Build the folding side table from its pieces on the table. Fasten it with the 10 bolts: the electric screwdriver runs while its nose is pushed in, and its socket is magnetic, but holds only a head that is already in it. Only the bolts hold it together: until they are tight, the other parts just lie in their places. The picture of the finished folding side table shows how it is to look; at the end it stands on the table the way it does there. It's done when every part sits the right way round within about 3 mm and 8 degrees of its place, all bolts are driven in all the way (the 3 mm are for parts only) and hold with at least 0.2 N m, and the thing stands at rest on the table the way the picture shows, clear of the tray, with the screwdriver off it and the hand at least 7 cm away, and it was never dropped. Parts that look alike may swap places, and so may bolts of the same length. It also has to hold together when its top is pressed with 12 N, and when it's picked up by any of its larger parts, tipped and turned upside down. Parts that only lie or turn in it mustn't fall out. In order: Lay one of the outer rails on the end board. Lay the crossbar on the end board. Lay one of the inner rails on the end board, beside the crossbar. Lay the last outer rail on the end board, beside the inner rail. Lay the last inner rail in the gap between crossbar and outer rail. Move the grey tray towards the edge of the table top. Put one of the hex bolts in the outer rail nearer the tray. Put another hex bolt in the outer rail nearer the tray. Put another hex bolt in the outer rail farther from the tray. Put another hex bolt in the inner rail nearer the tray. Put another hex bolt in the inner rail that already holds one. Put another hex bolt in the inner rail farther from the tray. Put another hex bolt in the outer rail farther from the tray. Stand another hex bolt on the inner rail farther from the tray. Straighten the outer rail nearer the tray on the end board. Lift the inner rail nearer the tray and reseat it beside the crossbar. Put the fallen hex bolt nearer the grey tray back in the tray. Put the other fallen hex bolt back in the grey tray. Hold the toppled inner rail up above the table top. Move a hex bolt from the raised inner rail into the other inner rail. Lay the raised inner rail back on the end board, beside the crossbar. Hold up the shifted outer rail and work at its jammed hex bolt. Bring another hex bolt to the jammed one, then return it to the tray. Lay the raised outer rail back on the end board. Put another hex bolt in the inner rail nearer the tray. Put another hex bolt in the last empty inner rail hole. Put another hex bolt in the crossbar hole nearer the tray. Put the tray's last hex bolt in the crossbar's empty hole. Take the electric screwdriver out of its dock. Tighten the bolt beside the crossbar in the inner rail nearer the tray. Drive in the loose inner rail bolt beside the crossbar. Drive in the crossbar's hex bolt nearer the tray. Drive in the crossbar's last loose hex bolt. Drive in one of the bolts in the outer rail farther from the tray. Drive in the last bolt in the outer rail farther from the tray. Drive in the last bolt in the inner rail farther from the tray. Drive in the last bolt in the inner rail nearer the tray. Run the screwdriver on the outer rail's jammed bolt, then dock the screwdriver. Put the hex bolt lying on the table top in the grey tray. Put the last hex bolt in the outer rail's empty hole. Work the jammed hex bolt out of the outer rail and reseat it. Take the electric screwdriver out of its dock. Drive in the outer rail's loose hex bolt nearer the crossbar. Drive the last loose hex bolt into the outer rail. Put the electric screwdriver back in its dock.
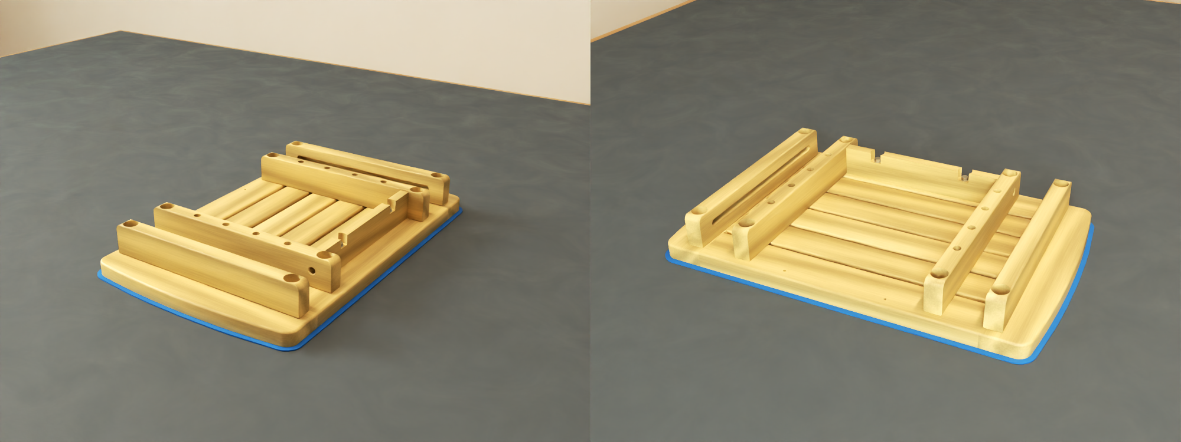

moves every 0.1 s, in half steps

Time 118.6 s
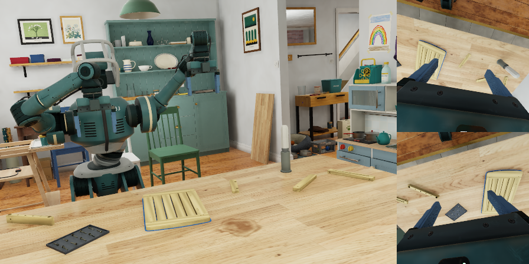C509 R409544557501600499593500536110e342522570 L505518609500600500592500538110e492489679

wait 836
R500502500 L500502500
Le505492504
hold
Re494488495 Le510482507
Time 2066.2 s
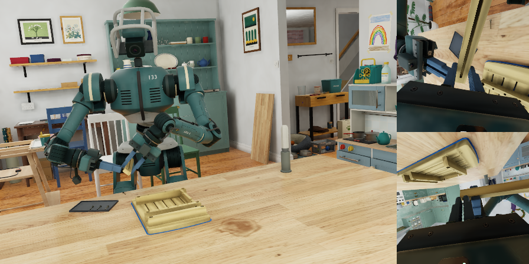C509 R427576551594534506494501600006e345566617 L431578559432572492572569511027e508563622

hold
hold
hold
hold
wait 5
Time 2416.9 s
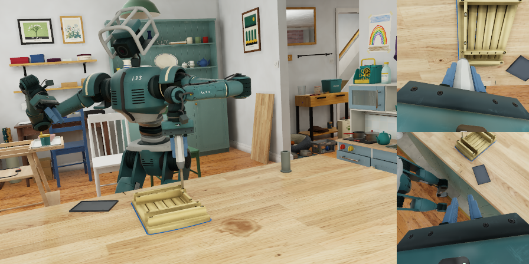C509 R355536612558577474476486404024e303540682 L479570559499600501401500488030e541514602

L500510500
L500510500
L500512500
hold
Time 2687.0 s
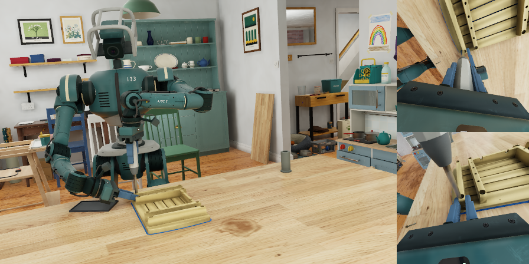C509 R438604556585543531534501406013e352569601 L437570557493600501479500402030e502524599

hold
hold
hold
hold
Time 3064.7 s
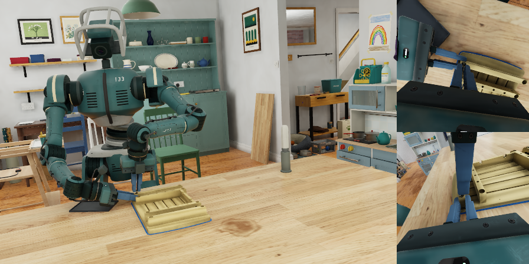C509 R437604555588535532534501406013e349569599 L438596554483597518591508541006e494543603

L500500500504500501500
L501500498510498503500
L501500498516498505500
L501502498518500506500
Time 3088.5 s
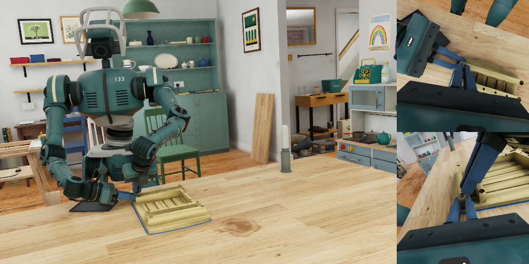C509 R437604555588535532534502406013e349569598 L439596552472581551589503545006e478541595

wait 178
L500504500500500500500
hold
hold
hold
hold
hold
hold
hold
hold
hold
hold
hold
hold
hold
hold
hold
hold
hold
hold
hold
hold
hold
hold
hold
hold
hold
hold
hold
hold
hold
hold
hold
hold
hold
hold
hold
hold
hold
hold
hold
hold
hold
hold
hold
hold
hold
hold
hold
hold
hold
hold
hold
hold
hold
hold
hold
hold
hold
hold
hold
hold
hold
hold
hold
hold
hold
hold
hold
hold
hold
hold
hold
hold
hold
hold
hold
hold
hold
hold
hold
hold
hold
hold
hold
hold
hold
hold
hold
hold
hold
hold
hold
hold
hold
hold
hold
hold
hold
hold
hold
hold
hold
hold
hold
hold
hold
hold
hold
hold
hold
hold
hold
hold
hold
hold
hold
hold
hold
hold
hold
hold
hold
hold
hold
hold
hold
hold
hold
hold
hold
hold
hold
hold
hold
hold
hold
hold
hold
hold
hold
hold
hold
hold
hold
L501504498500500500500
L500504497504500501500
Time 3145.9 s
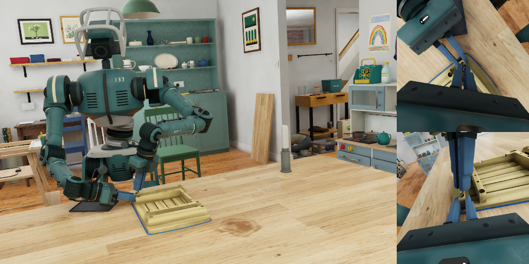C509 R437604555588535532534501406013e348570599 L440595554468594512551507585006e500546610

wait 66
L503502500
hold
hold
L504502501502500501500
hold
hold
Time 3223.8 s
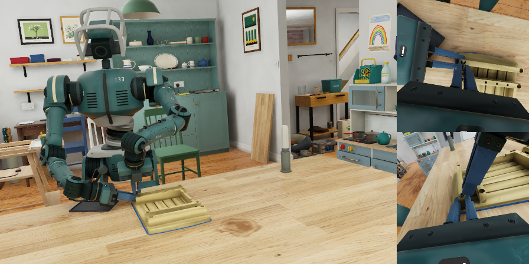C509 R437604555588535532534502406013e349569598 L439596551488589544596499529006e479540594

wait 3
L505512494495498496500
L505512494489498494500
L505512494482500494500e526498509
L505512494479500494500
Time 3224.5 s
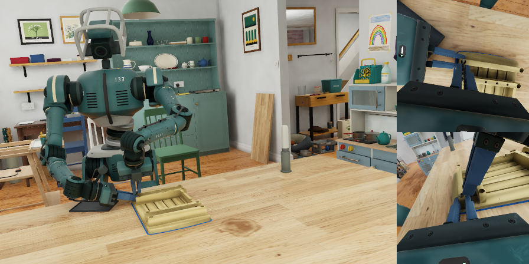C509 R437604555588535532534502406013e349569598 L439597551490591540596498529006e481540595

L505510494480500493500
L505510494480498493500
L505512494480498493500
L505510494482500494500
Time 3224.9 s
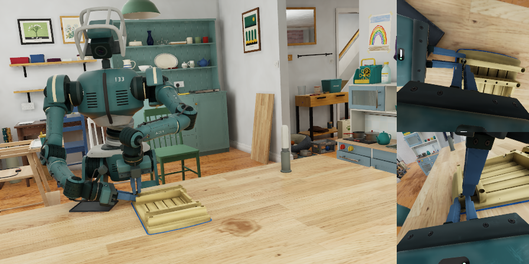C509 R437604555588535532534502406013e349569598 L439597551493596528596498529006e485540597

L505510494484500495500
hold
hold
hold
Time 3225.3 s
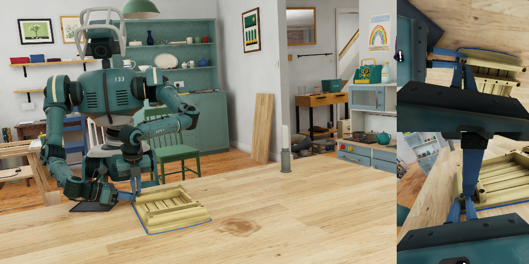C509 R437604555588535532534502406013e349569598 L439597551495597523596498529006e487540598

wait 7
L504508495498500499500
L504504495503498500500
L504502498
L503498500500500497500
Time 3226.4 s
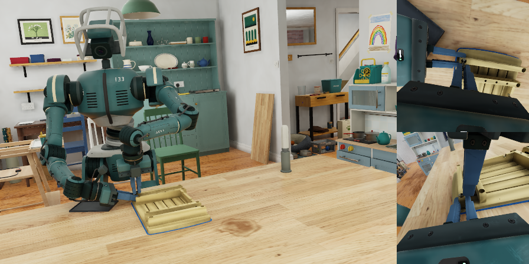C509 R437604555588535532534502406013e349569599 L439597551494597525595498530006e487540598

L503496500497500498500
L499496502497500498500
L498496503497500498500
L498496503497500498500
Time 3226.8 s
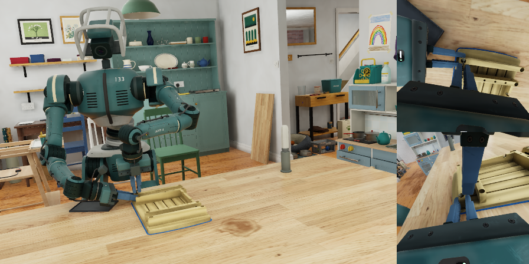C509 R437604555588535532534501406013e349569599 L439596552496597523595497530006e487540598

hold
hold
hold
hold
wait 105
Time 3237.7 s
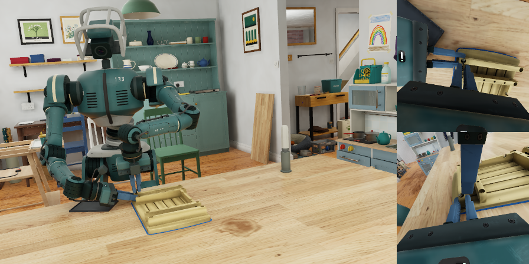C509 R437604555588535532534501406013e349569599 L439596552497597522595496530006e488540598

L500502500497498500500
L501502498497496500500
L501504498494496501500
L501502498490498497500
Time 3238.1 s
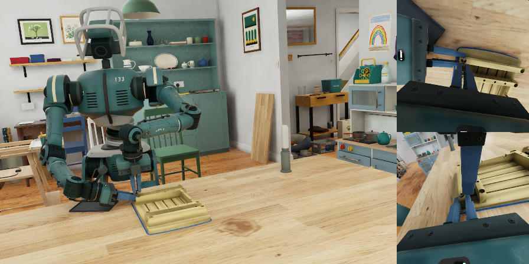C509 R437604555588535532534501406013e349569599 L439596551496598519595498532006e489540599

L500500500488500496500
L499502502490500497500
L500504503494500498500
hold
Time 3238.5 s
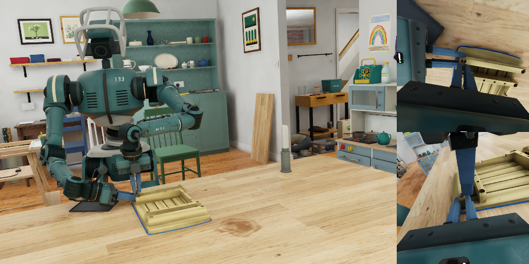C509 R437604555588535532534501406013e349569599 L439597552499599512595497532006e491540600

L499502502
L499502502503500500500
L499502502
L500500500502500501500
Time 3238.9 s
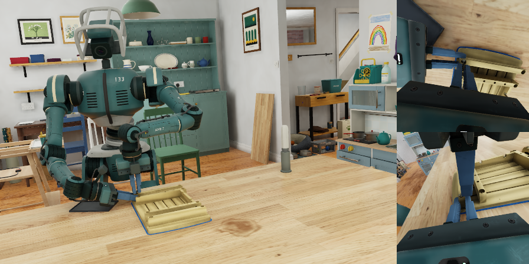C509 R437604555588535532534501406013e349569599 L439597552499599513595497532006e490541600

hold
hold
hold
hold
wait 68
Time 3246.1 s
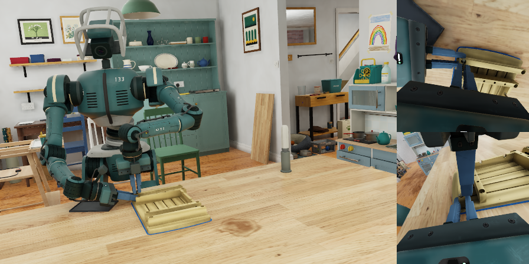C509 R437604555588535532534501406013e349569599 L439597552498599514595497532006e490541600

L500502500508500503500
L500502500514500505500
L501502498518500506500
L500502497518500506500
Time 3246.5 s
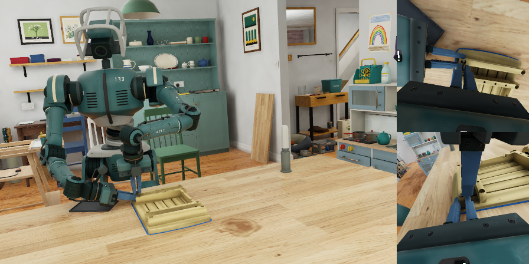C509 R437604555588535532534501406013e349569599 L439597552495597522595498532006e488541599

L501502496516500505500
L500500497515500506500
L502502497515500506500
L501502498514500505500
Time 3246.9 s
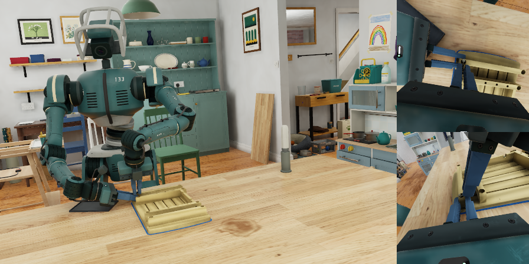C509 R437604555588535532534502406013e349569599 L439598552489593536595498532006e483541596

L501502498512500504500
L501502498512502504500
hold
hold
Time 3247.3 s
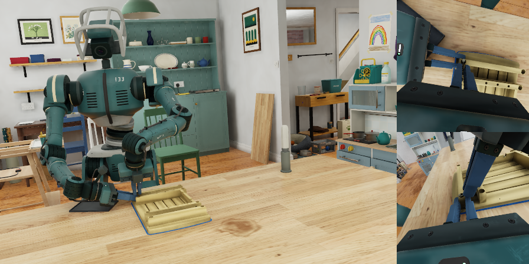C509 R437604555588535532534502406013e349569598 L439598551488590542595498531006e480540595

hold
hold
hold
hold
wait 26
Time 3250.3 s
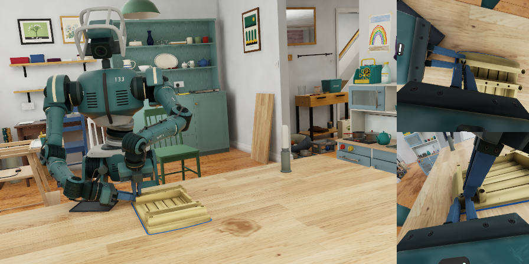C509 R437604555588535532534502406013e349569598 L439598551488590542595499531006e480540595

hold
hold
hold
hold
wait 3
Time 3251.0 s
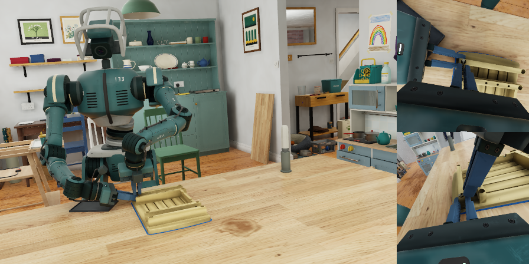C509 R437604555588535532534502406013e349569599 L439598551488590542595499531006e480540595

hold
hold
L501502498500500500500
hold
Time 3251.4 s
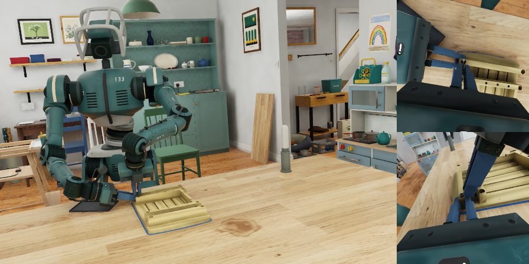C509 R437604555588535532534501406013e349569599 L439598551487590543595499531006e479540595

hold
hold
hold
hold
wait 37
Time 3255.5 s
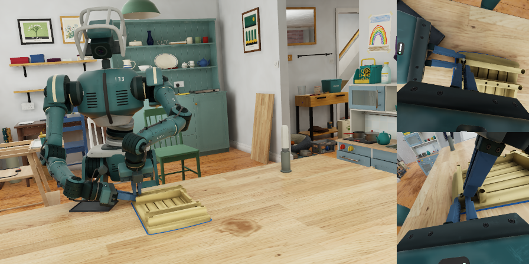C509 R437604555588535532534501406013e349569599 L439598551487589543595499531006e479540595

hold
hold
hold
hold
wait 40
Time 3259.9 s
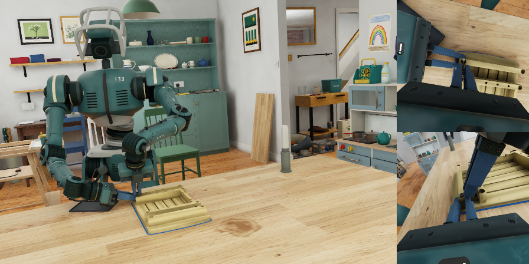C509 R437604555588535532534501406013e349569599 L439598551487590543595499531006e479540595

L502502501497500498500
L500502500491500496500
L500500500486500495500
L501500498484500495500e527494508
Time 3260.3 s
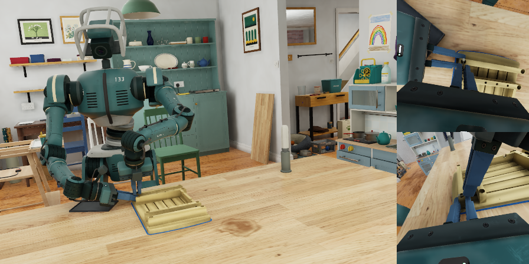C509 R437604555588535532534501406013e349569599 L439597551490592538595498531006e482541596

L502498497482498494500
L502494497482498494500
L501494498483500492500
L499492502485500494500
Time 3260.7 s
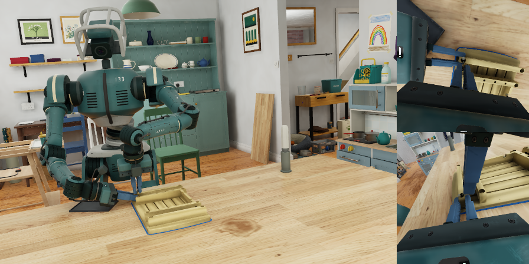C509 R437604555588535532534501406013e349569599 L439596551495597524595497532006e487539598

L499490502488500496500
L499490502491500498500
L499490502494500498500
L499488502496500499500
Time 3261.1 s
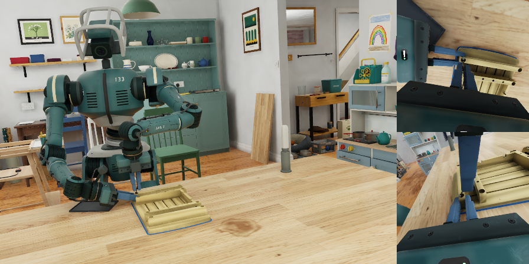C509 R437604555588535532534501406013e349569599 L439594552497598518595497532006e490539599

L499488502498500499500
L500488500
L500488500
L501488498
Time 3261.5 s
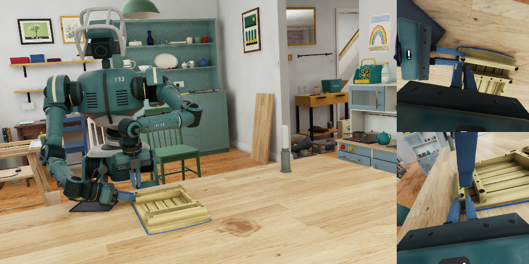C509 R437604555588535532534501406013e349569599 L439591552497598517595497532006e490538599

L500488497
L498492499
hold
hold
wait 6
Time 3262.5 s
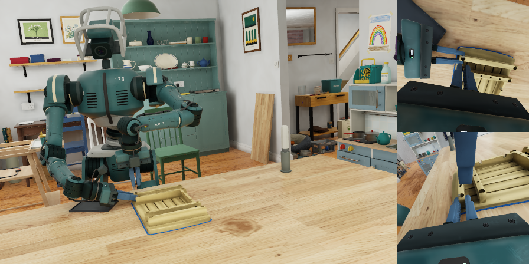C509 R437604555588535532534501406013e349569599 L439590551497598517595497532006e490537598

hold
hold
hold
hold
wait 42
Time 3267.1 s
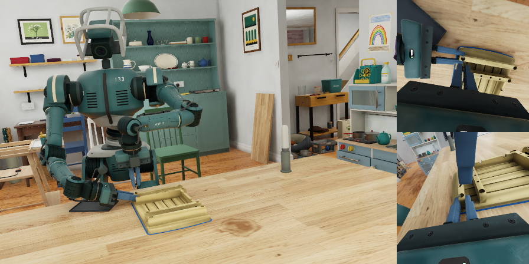C509 R437604555588535532534501406013e349569599 L439590551497598517595497532006e490537598

hold
hold
hold
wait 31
R500500500500500500515
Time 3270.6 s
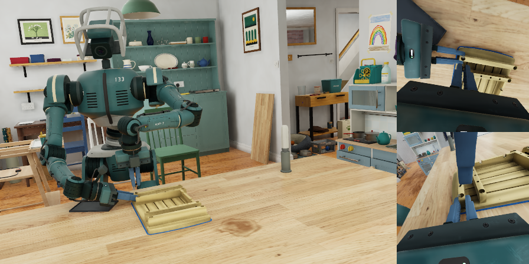C509 R437604555588535532534501406013e349569599 L439590551497598517595497532006e490537598

R500500500500500500513
hold
hold
R494498498
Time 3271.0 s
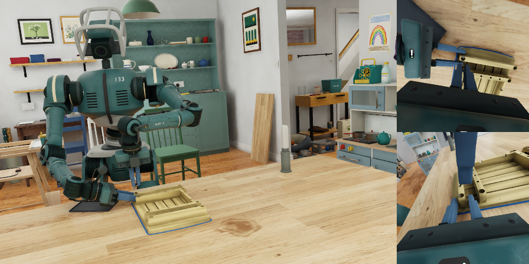C509 R437604555588535532534501406026e349569599 L439590551497598517595497532006e490537598

R479492494
R461484488
R441472485
R428458488
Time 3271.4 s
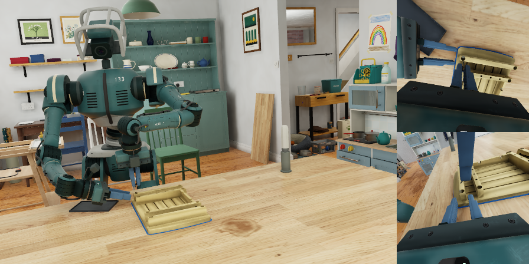C509 R429600553588535532534501406026e343570598 L439590551497598517595497532006e490537598

R424446500499500502500
R427438510498502506500
R429432517496504509500
R431432521493504512500
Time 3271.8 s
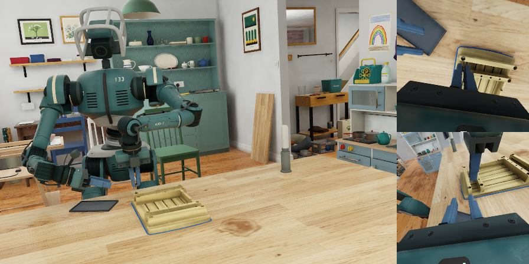C509 R413587554587539529531500405026e326570602 L439590551497598518595497532006e490537598

R431430521495504514500e420482510
R433430519495504514500
R434430520492504514500
R436430522492504514500
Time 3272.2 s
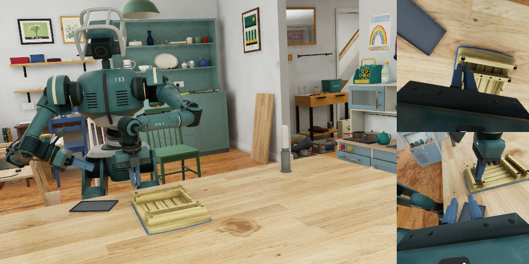C509 R399572558583550523528498404026e310566603 L439590551497598518595497532006e490537598

R439430521495504514500
R437430520495506514500
R434430520494506515500
R434428520492504514500
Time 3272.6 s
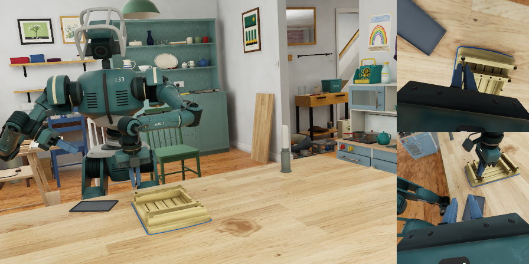C509 R385557563578560516523496403026e298557604 L439590551497598517595497532006e490537598

R436428522493504512500
R439432521495504514500
R444434520495504514500
R455446516494504511500
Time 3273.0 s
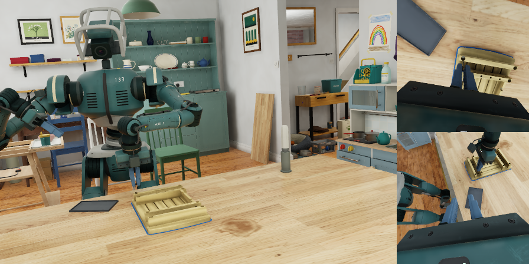C509 R371542567572568510520493402026e288547605 L439590551497598517595497532006e490537598

R468462513497502508500
R481478508499500504500
R493492502
R497498500
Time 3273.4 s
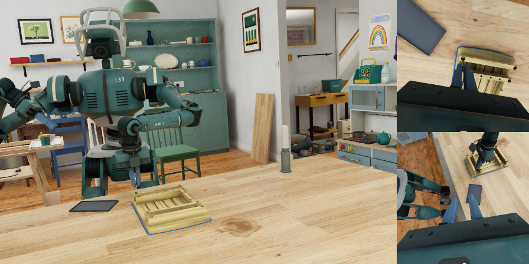C509 R367536569570571508519492402026e285543605 L439590551497598517595497532006e490537598

hold
hold
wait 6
L500498500
L500494500
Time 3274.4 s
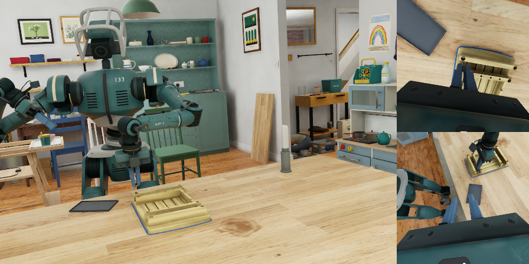C509 R367536569570571508520492402026e285543605 L439590551497598517595497532006e490537598

L500488500497504500500
L500484500496510502500
L501482498495520504500
L501482498494528505500
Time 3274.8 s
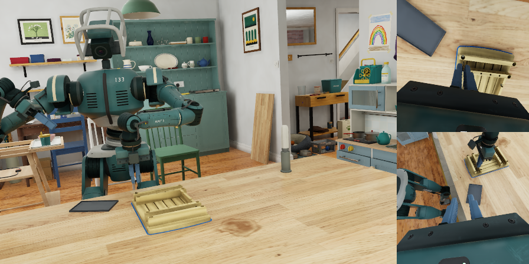C509 R367536569570571508520492402026e285543605 L439587551497599515597499525006e491536598

L498482499491534506500
L496482499491536506500
L493484500491538506500
L489486502491538506500
